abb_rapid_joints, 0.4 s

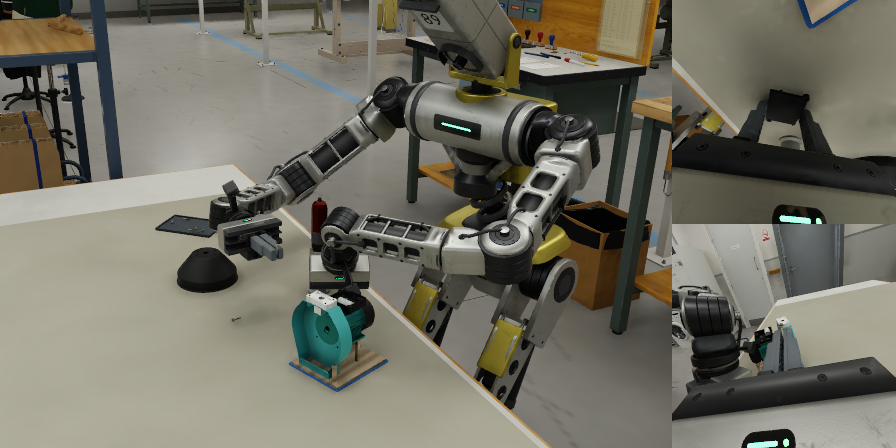R joints 42 31 -39 78 131 -55 99, 538 -48 172, 18 98 0, 98 -18 0, 3. L joints 66 15 -81 85 85 -80 117, 393 -40 17, -22 -28 -93, 77 -64 1, 46. Torso joints 342. Base. Camera 1278 920 724, -62 -68 -38, -74 67 1
T_ROB_R: MoveAbsJ [41.7,30.6,-39.2,77.6,131.0,-54.9,99.0], vmax, fine, tool0;
T_ROB_R: g_MoveTo 2.6;
T_ROB_L: MoveAbsJ [65.8,14.9,-81.1,85.5,84.9,-80.0,117.1], vmax, fine, tool0;
T_ROB_L: g_MoveTo 46.2;
Set_torso [341.6];
Set_base [0.0,0.0,0.0];

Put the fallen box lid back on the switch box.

T_ROB_R: g_MoveTo 5.5;
T_ROB_L: MoveAbsJ [66.6,15.0,-80.5,86.3,85.4,-80.9,117.9], vmax, fine, tool0;
T_ROB_L: g_MoveTo 42.5;
Set_base [-0.2,0.0,0.0];
